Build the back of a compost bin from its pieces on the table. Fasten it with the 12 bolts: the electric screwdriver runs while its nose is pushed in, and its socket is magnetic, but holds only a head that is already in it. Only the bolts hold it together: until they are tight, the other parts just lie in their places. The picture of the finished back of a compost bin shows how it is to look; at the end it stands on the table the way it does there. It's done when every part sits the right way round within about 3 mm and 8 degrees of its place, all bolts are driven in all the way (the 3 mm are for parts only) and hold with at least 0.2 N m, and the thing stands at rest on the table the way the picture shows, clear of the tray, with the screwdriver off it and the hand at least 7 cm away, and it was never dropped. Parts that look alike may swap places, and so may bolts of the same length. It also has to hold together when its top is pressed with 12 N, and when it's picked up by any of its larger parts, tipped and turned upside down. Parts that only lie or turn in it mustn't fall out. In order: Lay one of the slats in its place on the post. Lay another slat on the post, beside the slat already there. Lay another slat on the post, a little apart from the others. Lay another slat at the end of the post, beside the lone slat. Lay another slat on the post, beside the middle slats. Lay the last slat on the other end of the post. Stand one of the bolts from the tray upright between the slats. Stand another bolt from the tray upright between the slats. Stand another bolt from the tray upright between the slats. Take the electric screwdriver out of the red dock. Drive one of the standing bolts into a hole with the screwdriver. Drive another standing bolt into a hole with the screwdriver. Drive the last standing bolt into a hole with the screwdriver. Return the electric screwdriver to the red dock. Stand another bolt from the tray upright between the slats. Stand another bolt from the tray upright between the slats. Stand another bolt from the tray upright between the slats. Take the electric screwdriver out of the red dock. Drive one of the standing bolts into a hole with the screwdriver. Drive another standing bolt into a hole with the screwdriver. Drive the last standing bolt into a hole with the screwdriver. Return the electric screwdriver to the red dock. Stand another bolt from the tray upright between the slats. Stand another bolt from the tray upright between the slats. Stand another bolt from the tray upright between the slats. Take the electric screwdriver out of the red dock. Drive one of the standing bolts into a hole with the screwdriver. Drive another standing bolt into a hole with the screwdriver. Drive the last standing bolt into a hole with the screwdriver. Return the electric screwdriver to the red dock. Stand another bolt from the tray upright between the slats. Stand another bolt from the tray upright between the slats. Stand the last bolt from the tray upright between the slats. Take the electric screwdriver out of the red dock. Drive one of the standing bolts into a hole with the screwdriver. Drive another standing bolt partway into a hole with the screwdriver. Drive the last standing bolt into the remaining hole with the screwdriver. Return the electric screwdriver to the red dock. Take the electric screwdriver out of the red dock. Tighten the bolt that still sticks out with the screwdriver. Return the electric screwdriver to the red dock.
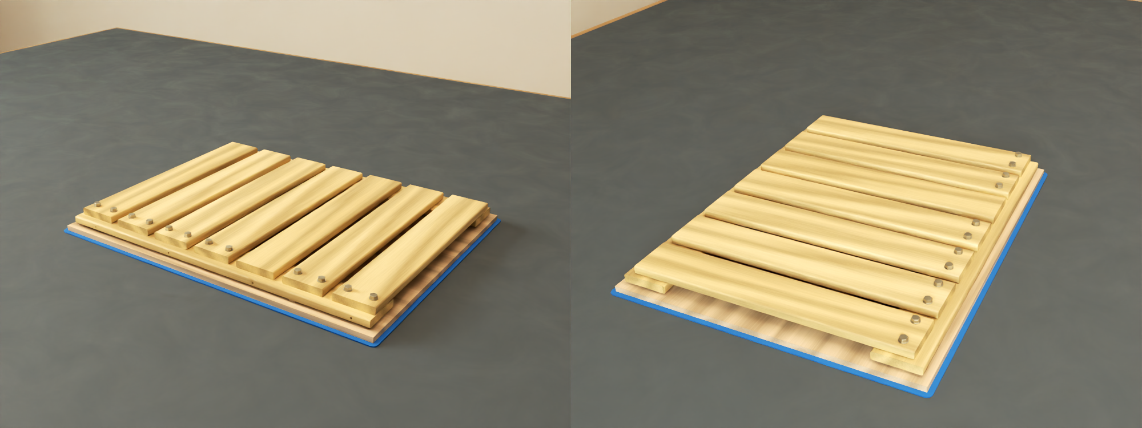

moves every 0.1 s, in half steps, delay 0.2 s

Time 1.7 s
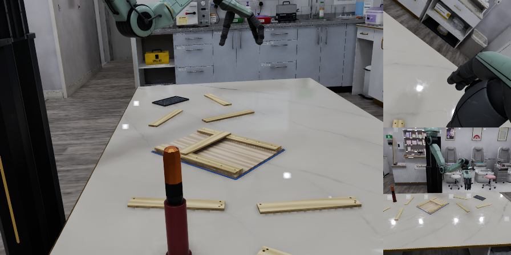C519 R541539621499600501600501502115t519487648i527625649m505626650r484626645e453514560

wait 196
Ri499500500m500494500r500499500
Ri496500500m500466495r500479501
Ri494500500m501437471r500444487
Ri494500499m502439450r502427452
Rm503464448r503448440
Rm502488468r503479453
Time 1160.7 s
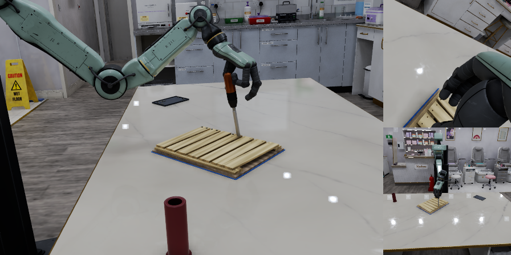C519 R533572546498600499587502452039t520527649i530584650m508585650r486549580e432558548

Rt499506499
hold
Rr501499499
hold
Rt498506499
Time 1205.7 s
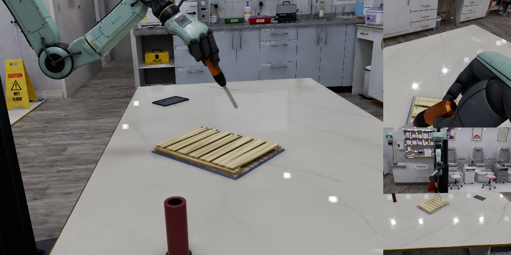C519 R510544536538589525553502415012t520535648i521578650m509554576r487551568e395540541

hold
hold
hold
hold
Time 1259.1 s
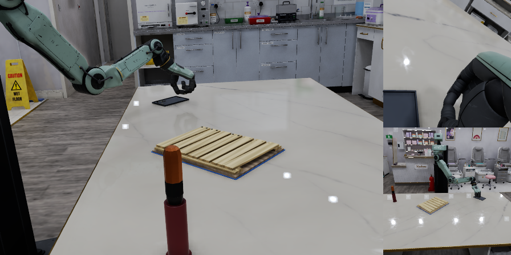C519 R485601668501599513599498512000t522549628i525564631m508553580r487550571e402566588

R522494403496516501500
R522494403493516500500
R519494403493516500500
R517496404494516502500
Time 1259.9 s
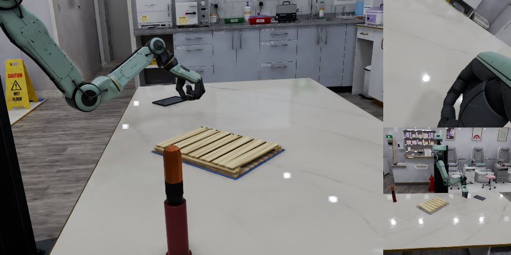C519 R494598626503600507599498488000t522549628i525564630m508553580r487550571e400575571

R524502406494516502500
R524502406496516501500
R524502406496516501500
R523502405494516502500
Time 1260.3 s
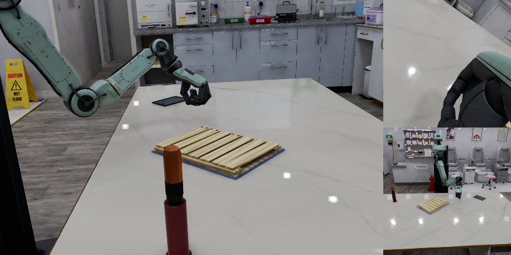C519 R499599605503600503597498476000t522549628i525564630m508553580r487550571e401577564

R522500403494516502500
R519500405496516501500
R518500408496516501500
R520500407494516502500
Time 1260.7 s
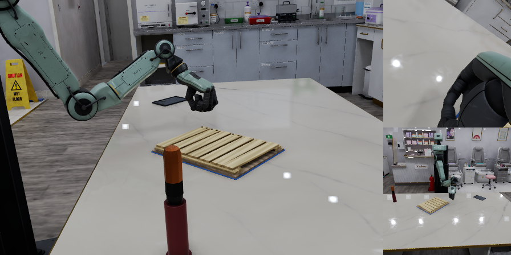C519 R504599583502600500593498464000t522549628i525564630m508553580r487550571e402578557

R521500406494516502500
R523498407496516501500
R523498407496516501500
R521500406496516501500
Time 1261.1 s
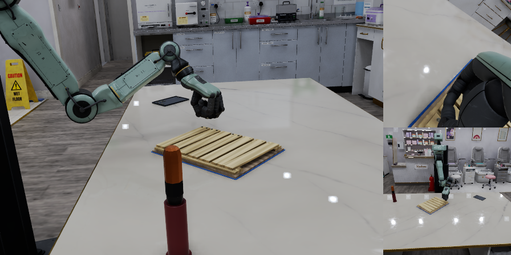C519 R509599562500600497588499453000t522549628i525564630m508553580r487550571e405578552

R521502406496514501500
R521502406494514502500
R523504405494516502500
R523504405496516501500
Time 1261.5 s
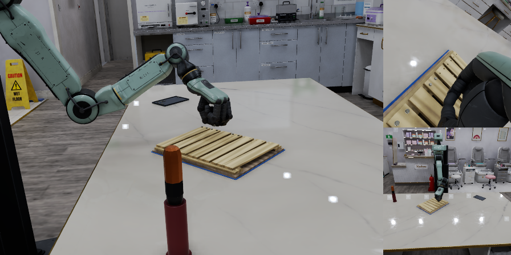C519 R514599541498600494582499443000t522549628i525564630m508553580r487550571e409576546

R522504403496516501500
R523504405496516501500
R523506407497516502500
R521508411497516502500
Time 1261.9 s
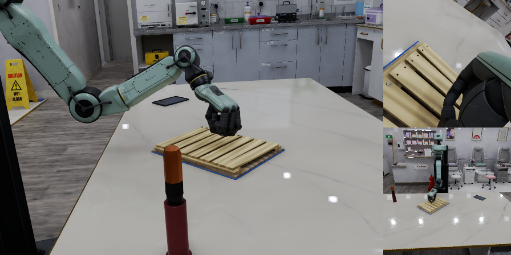C519 R519600519495600492575498433000t522549628i525564630m508553580r487550571e415573539

R521508419496514501500
R516504438496510501500
R510502460497506500500
R504500482
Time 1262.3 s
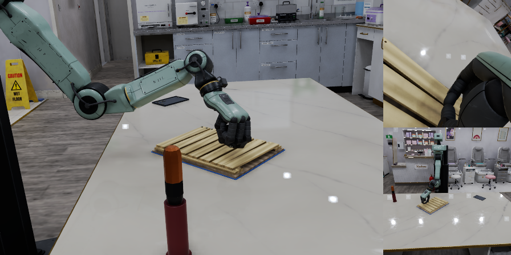C519 R523602501492599491567499426000t522549628i525564630m508553580r487550571e421569533

hold
hold
R500500500
hold
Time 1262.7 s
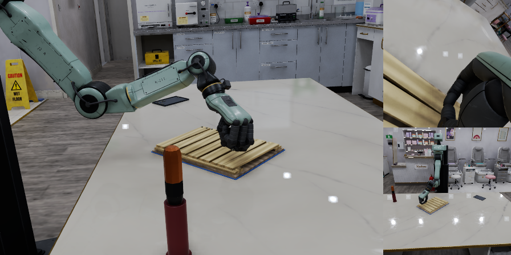C519 R523602499493599490567498425000t522549628i525563630m508553580r487550571e421569533

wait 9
Rt501503499
hold
hold
hold
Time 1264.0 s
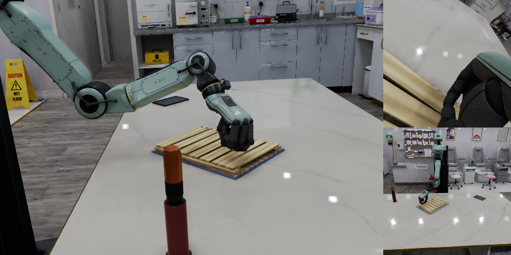C519 R523602499493599490567498425000t522549629i525563630m508553580r487550571e421569532

hold
R502502503
R510508510
R518512517
R521514521
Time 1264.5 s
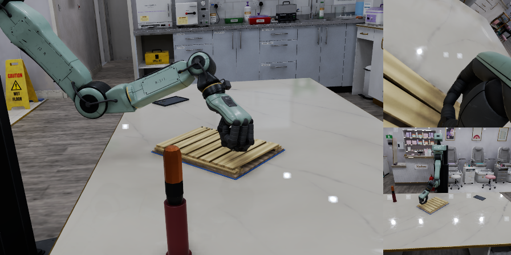C519 R524603500493599490567498425000t522549629i525564630m508553580r487550571e422568533

R520512520
R511512512
R504508502
R500504500500500500500
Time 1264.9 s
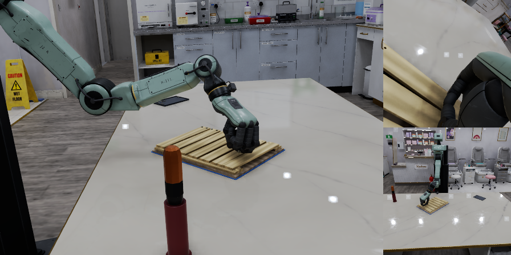C519 R528606503492599490567498425000t522549629i525564630m508553580r487550571e425566534

R500502500
R501500502
hold
hold
hold
